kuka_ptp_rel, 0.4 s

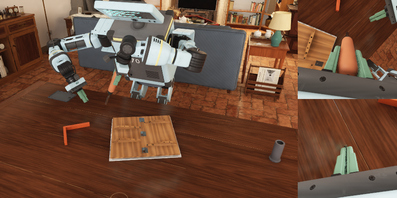R joints 90 70 -73 123 -85 56 -29, 429 -215 61, 9 57 -82, 96 -26 -7, 2. L joints 127 27 -78 97 -72 82 20, 488 16 253, -6 -41 -91, -78 -54 30, 32. Torso joints 356. Base. Camera 1484 552 784, -82 -29 -50, -34 94 1

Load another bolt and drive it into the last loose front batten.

R: PTP_REL {A1 -2.15, A2 -8.27, A3 1.31, A4 -2.72, A5 -1.63, A6 -6.55, A7 -2.71}
R: GRIP(0.0)
L: PTP_REL {A1 -3.18, A2 -3.09, A3 1.27, A4 1.33, A5 -2.16, A6 -4.72, A7 -6.43}
L: GRIP(0.4)
